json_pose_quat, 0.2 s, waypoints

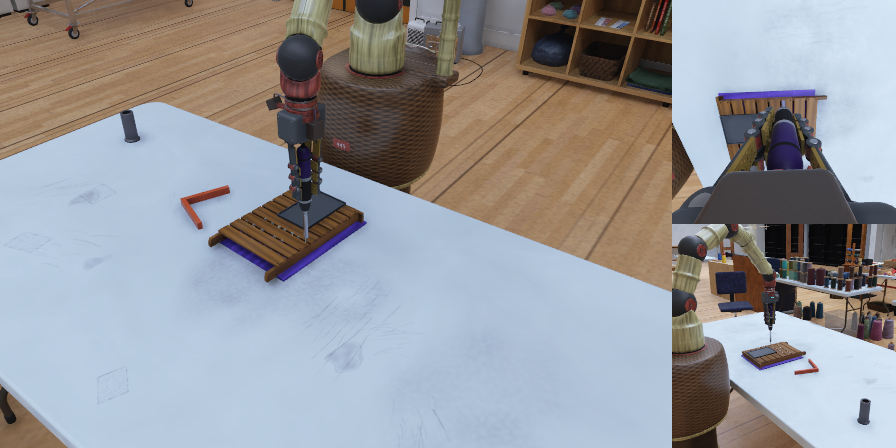R 623 212 190, 1 0 -100, 100 -6 1, 29. Base. Camera 1415 891 828, -65 -49 -58, -60 80 0
{"arm": {"position": [0.623, 0.212, 0.190], "rotation": [0.002, 0.730, 0.684, 0.002], "gripper": 0.029}, "base": [0.000, 0.000, 0.000]}

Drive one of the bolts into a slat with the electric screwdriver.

{"arm": {"position": [0.623, 0.213, 0.189], "gripper": 0.000}}
